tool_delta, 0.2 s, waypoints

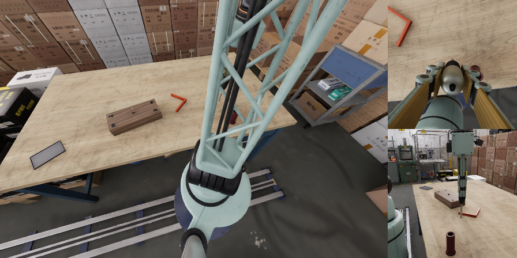R 164 389 578, -9 99 4, 99 10 -6, 35. Base. Camera 668, 0 82 57, 100 0 0

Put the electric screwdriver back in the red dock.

R474546494494501512488 B500500500
